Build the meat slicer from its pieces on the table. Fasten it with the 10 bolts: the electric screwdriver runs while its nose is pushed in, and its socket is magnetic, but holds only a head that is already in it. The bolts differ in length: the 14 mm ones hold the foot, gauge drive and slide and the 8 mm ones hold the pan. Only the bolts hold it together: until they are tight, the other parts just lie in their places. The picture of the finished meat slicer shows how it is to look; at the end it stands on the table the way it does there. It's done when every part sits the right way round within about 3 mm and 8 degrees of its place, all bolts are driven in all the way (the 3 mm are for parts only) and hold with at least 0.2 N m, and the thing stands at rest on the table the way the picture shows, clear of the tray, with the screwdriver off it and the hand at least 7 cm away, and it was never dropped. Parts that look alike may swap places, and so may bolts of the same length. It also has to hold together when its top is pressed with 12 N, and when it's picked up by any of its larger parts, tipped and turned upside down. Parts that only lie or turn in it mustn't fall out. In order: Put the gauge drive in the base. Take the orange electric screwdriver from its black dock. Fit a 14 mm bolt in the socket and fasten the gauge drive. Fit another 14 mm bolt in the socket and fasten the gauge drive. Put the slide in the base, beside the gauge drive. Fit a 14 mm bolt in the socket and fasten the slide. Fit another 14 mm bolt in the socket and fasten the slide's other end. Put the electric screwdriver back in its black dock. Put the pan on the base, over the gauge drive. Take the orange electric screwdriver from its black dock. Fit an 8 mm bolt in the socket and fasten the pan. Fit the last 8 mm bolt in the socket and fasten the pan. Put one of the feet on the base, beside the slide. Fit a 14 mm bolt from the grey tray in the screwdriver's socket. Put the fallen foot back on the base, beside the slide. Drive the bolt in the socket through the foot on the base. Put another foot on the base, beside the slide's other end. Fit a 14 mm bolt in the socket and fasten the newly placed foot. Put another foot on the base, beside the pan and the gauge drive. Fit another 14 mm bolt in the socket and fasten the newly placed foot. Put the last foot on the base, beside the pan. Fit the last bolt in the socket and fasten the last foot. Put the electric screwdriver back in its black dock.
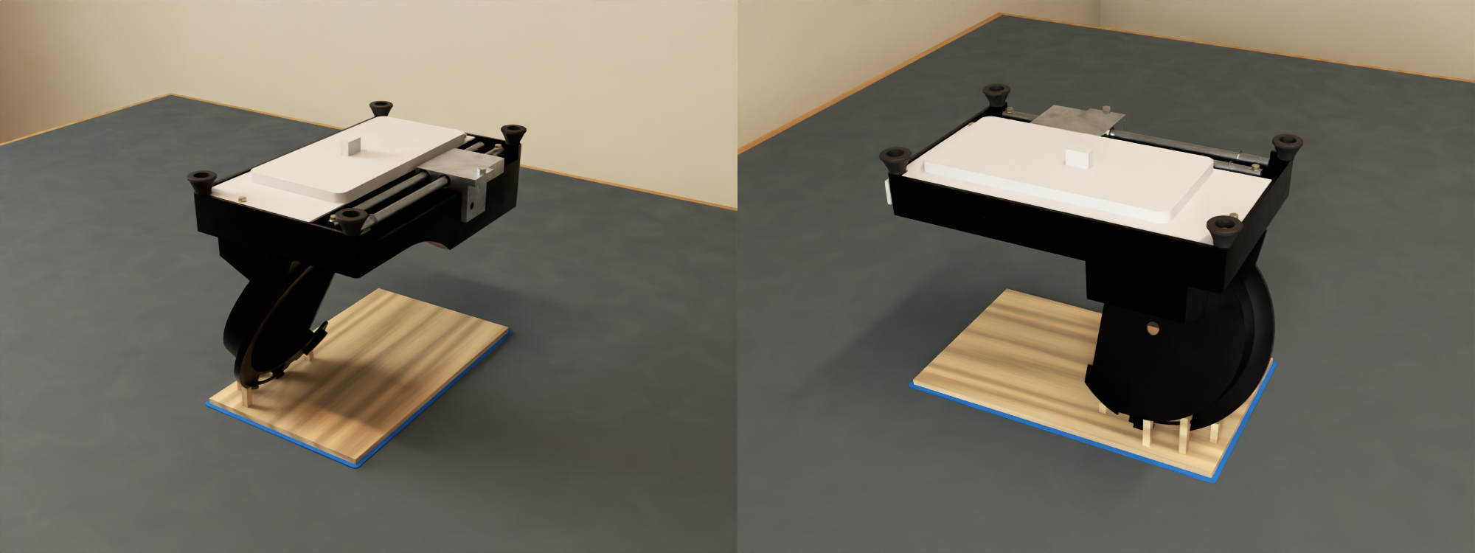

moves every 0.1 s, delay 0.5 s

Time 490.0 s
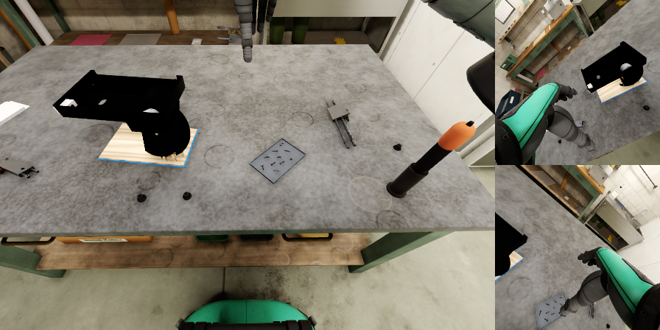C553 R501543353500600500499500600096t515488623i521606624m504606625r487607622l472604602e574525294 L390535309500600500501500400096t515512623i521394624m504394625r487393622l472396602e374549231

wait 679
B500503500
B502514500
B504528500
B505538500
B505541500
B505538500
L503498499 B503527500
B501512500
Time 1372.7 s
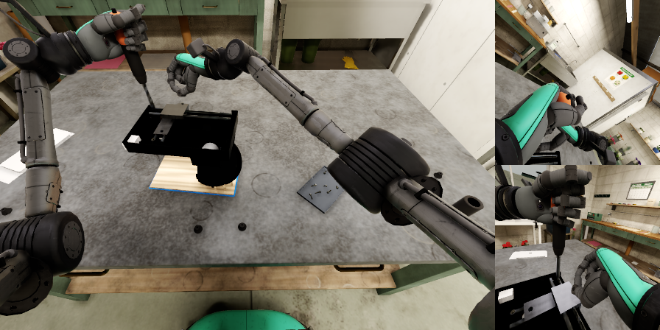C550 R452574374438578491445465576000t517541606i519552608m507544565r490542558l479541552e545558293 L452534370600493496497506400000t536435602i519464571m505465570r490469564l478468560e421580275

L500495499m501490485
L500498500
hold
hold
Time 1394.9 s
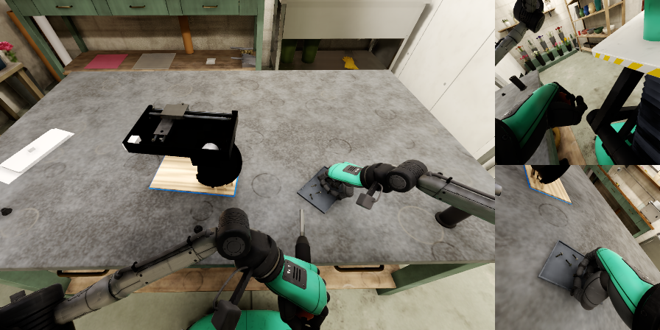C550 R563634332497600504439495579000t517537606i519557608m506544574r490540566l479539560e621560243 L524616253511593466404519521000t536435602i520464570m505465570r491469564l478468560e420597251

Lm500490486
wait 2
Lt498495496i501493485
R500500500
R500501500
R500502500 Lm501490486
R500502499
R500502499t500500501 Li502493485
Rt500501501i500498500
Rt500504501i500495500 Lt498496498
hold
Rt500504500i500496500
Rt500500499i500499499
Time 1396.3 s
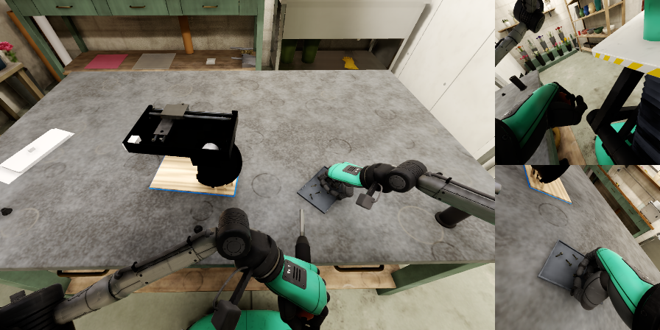C550 R563634332497600504439495579000t517538605i519557608m506544574r490540566l479539560e621560244 L525616253511593466404519521000t536434601i520464570m506465570r491469564l478468560e420597251

Rt501503498i501497498m500500498r500501498l500500498
Rm500500497r500500497 Lm500490486
Ri501496498m500500497l501500497
Rm500500497r500500497 Ll499490489
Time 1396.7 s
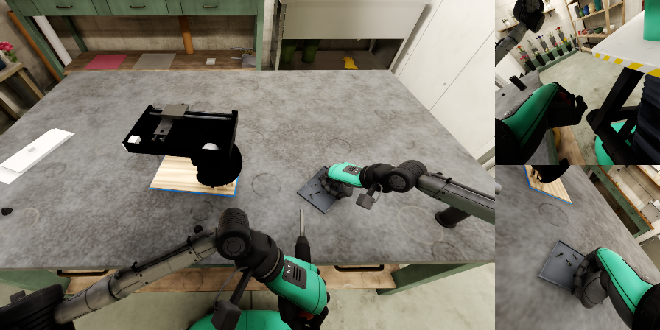C550 R563634332497600504439495579000t517540607i519553608m506544574r490540566l479539560e621560244 L525616253511593466404519521000t536434601i520464570m506465570r491469564l478468560e420597251

Rm500500497r500500497l501501497
Rm500500497
Rm500500497r500500497l500500498
Rm500500497l500500498
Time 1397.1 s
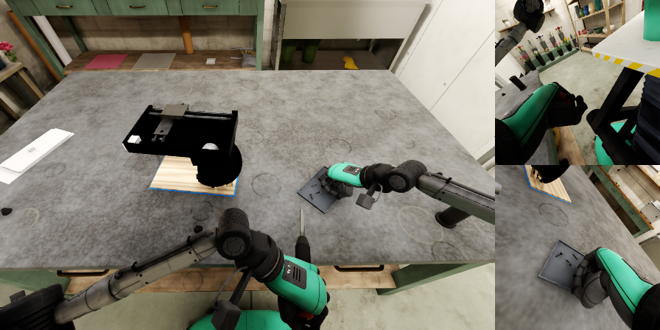C550 R563634332497600504439495579000t517540606i519553608m507544572r490540564l479539558e621560244 L525616253511593466404519521000t536434601i520464570m506465570r491469564l478468560e420597251

Rm500500497r500501498
Rm500501498l500501499 Lm499490486
Rl500501499 Lt497496498l500490489
Rr500501499
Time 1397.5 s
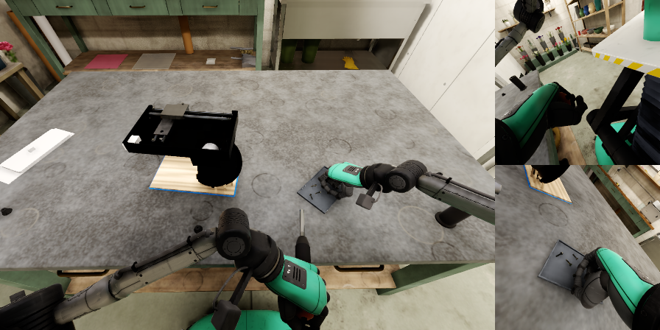C550 R563634332497600504439495579000t517540606i519553608m507544568r490540561l479540555e621560244 L525616253511593466404519521000t536434601i520464570m506465570r491469564l478468560e420597251

Rl500501499e497512494
Rr500501499
hold
Lm500490486
hold
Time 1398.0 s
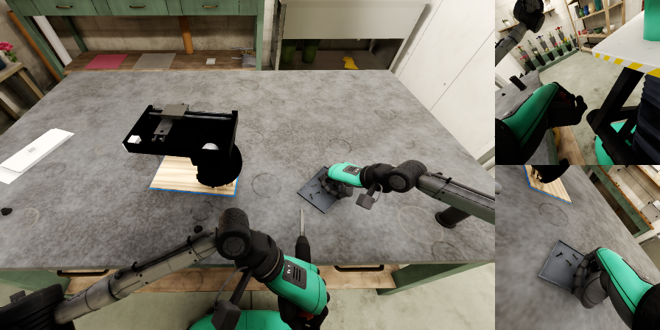C550 R563634332497600504439495579000t517540606i519553608m507545564r490541558l479541553e621560244 L525616253511593466404519521000t536435601i520464570m505465570r491469564l478468560e420597251

hold
hold
R500501500 Lm501490486
R499499500500501500500 Lr500489491
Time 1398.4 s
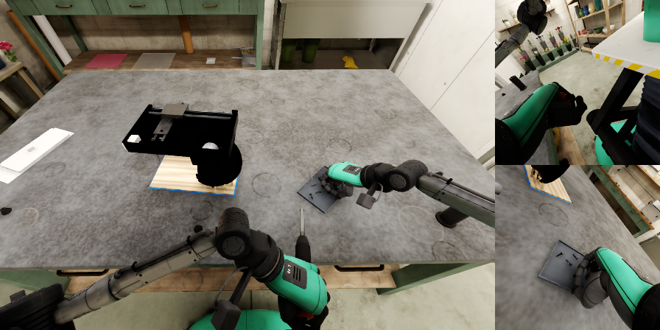C551 R563634332497600504439495579000t517540606i519553608m507545564r490542557l478541552e620563242 L524616253511593466404519521000t536435601i520464570m505465570r491469564l478468560e420597251

R495496501500498500500
R489493503500492500500 Lt498496498
R480493507499483498500
R469496512499473497500 Lr499490490
R458498516498465497500
R452498518498461497500
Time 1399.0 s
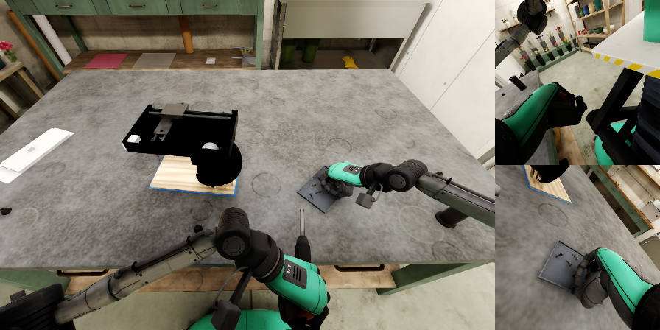C551 R562633332497600504438495578000t518540606i519553608m507545564r490542557l478541552e620563242 L524616253511593466404519521000t536435601i520464570m506465570r491469565l478468560e420597251

R453498516499462497500
R459501513499467497500
R471504509499476498500 Lm500490486
R483506505500487499500 Lr499490490
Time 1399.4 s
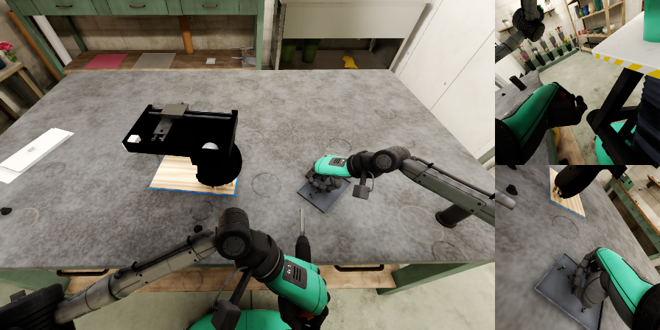C551 R552631336499600502418498557000t518540606i519553608m507545564r490542557l478541552e615567249 L524616253511593466404519521000t536435602i520464570m506465570r491469565l478468560e420597251

R493507502501494500500
R498507501
R499504500500500500500t500501499i500499499
Rt500500501i500499500
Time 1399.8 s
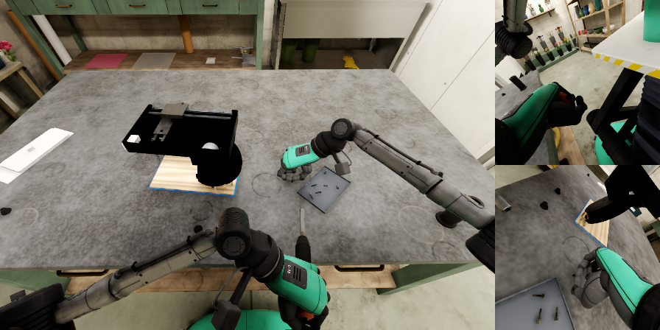C551 R533632342503600499400503508000t518540606i520553608m507545564r490542557l478541552e597574269 L525616253511593466404519521000t536435602i520464570m506465570r491469565l478468560e421597250

Rt500499500i500501500 Lr498490490
Rt500498500i500502500
Rt500498500i500503500
Lm499490486
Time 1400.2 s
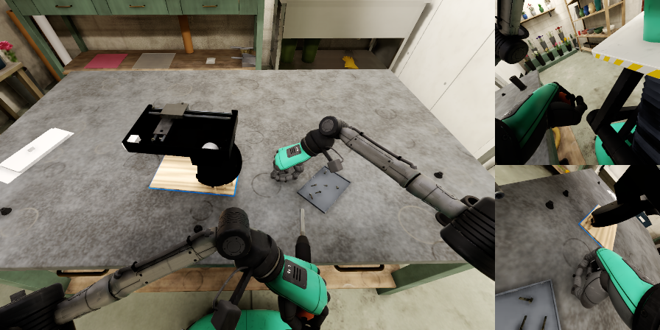C551 R530634344503600500400503499000t518540606i520552607m507545564r490542557l478541552e590574274 L524616253511593466404519521000t536435602i520464570m506465570r491469564l478468560e420597251

R500499500 Lr500490491
R500494501t500501500i499503502
R499489504
R498486509t500500501m500499504r500499502l500499502
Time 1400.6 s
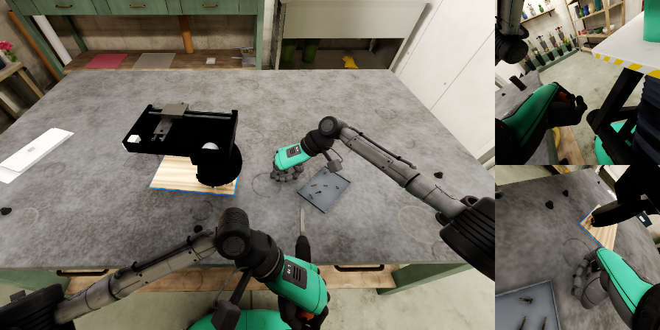C551 R530634344503600500400503499000t518539606i520553607m507545564r490542557l478541552e590574274 L524616253511593466404519521000t536435602i520464570m506465570r490469564l478468560e420597250

R498488509m500500506r500499504l500500503 Lr500490491
R499494505t500499500m500500506l500498505 Lm500490486
Rm500500502l500500503 Lr501490491
Rm500500502r500500502l500500502
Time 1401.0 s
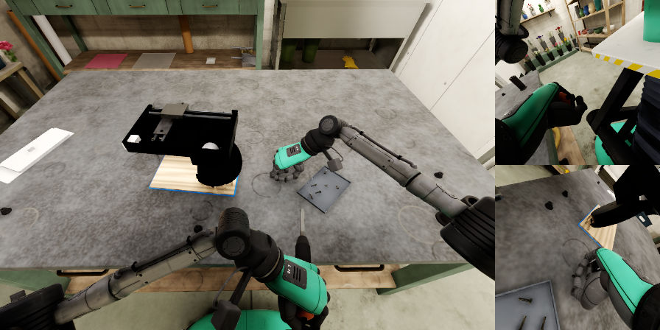C551 R530632344503600500400503499000t518539606i519556608m507545564r490542557l478541552e590574274 L524616253511593466404519521000t536435602i520464570m505465570r490469564l478468560e420597250

Rm500500502r500500502l500500502
Rr500500502
Rm500500502r500500502 Lm501490486
Rr500500502l501500501
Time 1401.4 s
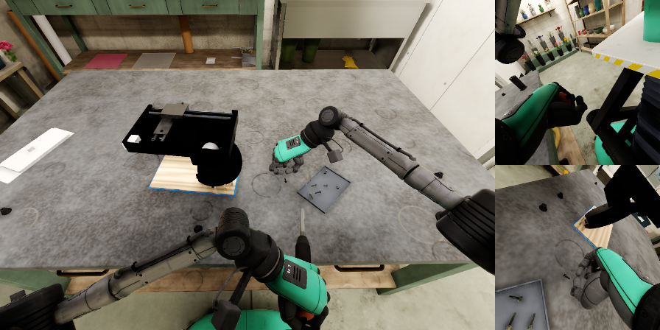C551 R530629347503600500400503499000t517538606i519556608m507544571r490541561l478540556e589573276 L525616253511593466404519521000t536435602i520464570m505465570r490469564l478468560e421597250

Rr500499502l501499501 Lr499490490
Rm500499501
hold
Rr500500501
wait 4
Lm500490486
Lt499496498
hold
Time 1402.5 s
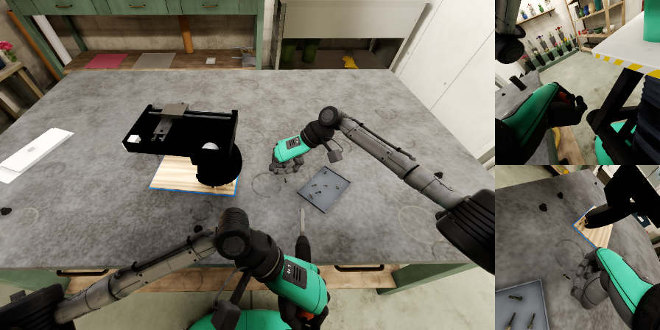C551 R530629347503600500400503499000t517538606i519556608m507543574r490540566l479539559e589573276 L525616253511593466404519521000t536435602i520464570m506465570r490469564l478468560e420597250

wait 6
Lm499490486
Lr499490490
Lt498495497
hold
hold
hold
Lt497496497m500490486
hold
hold
hold
hold
Lt498496499m501490486
hold
hold
hold
hold
hold
Ri500498499
R500502499500499500500t500504500i500495499 L502499504500498498500r500490490
R500506499500497499500 L506501511500495495500t498495497
R499509499500496499500t500504500 L512505520498492491500m500490486
R499509500501497500500t500499500i500499500 L519508529497488487500
R500508500500498500500t501502498i501497498m500500498r500500498l500500499 L523510535496485485500
R500505500500499500500t501503498i501496498m500500497r500500497l501500497 L524511538496483483500
R500502500m500500497r500500497 L523511537497484484500r501490490
Rm500500497r500500497l501500497 L520511534498486486500t497495497
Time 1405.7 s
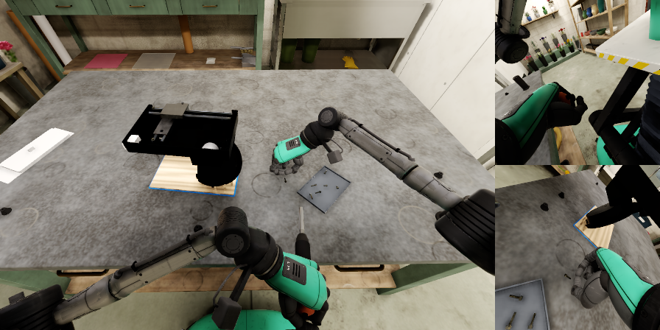C551 R530631347504600500400504496000t517540606i519553608m507543574r490540566l479539559e587573277 L527616256517592465404524516000t536435602i520464570m506465570r491469564l478468560e421597249

Rm500500497r500500497l500500498 L515510528499489490500m499491486
Rm500500497r500500497l500500498 L508510522500493494500
Rm500500497r500500497l500501498 L503507515500497497500
Rm500500497r500501498l500501498 L500504509t498495497r499490490
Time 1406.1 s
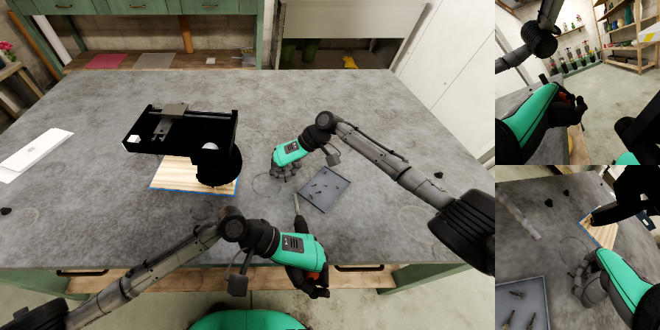C551 R530634347504600500400504494000t518540606i519552607m507543572r490540565l479539558e586574277 L536620269541584465409542496000t536435602i520464570m506465569r491469564l478468560e424600245

Rr500501498 L500501504
Rm500501498l500501499
Rr499501499l500501499 L500498500
Lm500490486
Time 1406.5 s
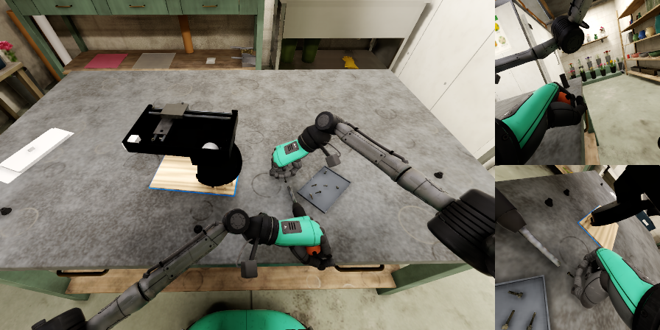C551 R530634347504600500400504494000t518541606i519552607m507543569r490540561l479539555e586574277 L543625282558575469419555481000t536435602i520464570m505465569r492469564l478468559e431602242

Rr500501499
Rr500501499
hold
hold
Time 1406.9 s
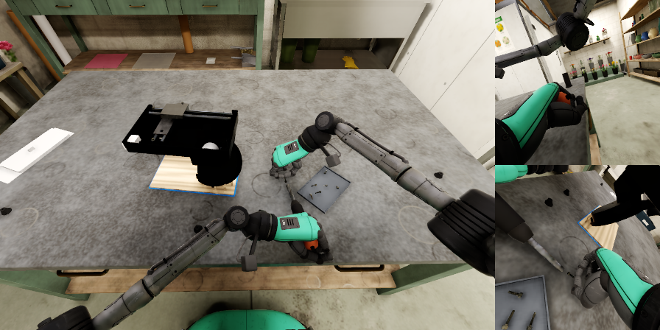C551 R530634347504600500400504494000t518541606i519552607m507544565r490541558l479541553e586574277 L544626284559574469420556480000t536435602i520464570m505465569r491469564l478468559e432602243

hold
L500499500501500501500t498495496m501491486r499490490
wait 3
Lt498496498
hold
hold
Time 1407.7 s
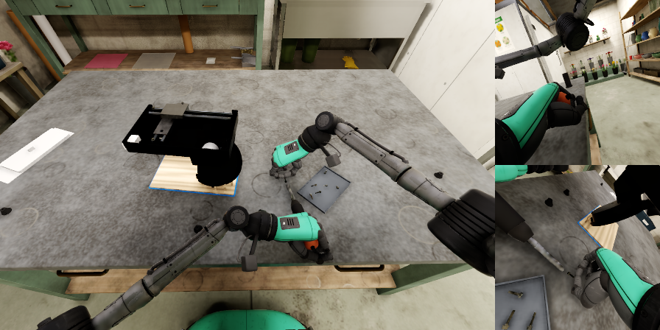C551 R530634347504600500400504494000t518541606i519552607m507544565r490542557l479541552e586574277 L544626284559574469419556480000t536435602i520464570m505465569r491469564l478468559e432602243

hold
Lt498496498m500490486
hold
hold
Lt498496498
hold
hold
hold
Lr500490490
Lt498496498m499490486
hold
hold
hold
hold
Li503493486
hold
Lm500490486
hold
Li502493486
hold
hold
hold
Lm501490486
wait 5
L499500501i501493486m500490486
hold
L498501502
L498502502
L498503503
L499502503
L499501503r500490491
L499501503m499490486
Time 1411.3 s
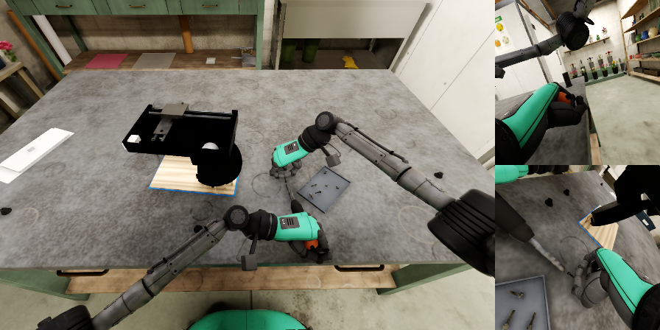C551 R530634347504600500400504494000t518541606i520552607m507544565r490542557l479541552e586574277 L544626284559575469419556480000t536435602i520464570m506465569r491469564l478468559e432602243

hold
L499500502
Lt497496498
hold
